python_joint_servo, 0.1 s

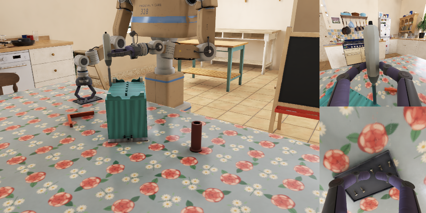R joints 18 -1 1 62 8 -80 24, 398 -286 9, 0 0 -100, 84 -55 0, 11, tips 0 -14 130, 0 13 130. L joints 5 11 -33 106 14 -19 98, 522 110 330, 95 -32 -5, -32 -95 0, 23, tips 0 20 145, 0 -19 146. Torso joints 636. Base. Camera 1268 1015 494, -72 -61 -33, -64 77 -1
right.servo_j([0.315, -0.023, 0.024, 1.082, 0.146, -1.395, 0.427])
right.gripper.move(0.011)
right.move_thumb(0.000, -0.014, 0.130)
right.move_index(0.000, 0.013, 0.130)
left.servo_j([0.088, 0.193, -0.582, 1.845, 0.252, -0.332, 1.716])
left.gripper.move(0.023)
left.move_thumb(0.000, 0.020, 0.145)
left.move_index(0.000, -0.019, 0.146)
torso.move(0.636)
base.move(0.000, 0.000, 0.000)

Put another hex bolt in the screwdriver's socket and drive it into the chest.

right.servo_j([0.317, -0.023, 0.024, 1.079, 0.146, -1.394, 0.427])
right.move_index(0.000, 0.014, 0.131)
left.servo_j([0.086, 0.193, -0.582, 1.833, 0.251, -0.327, 1.718])
left.gripper.move(0.008)
left.move_thumb(0.000, -0.005, 0.134)
left.move_index(0.000, 0.020, 0.123)
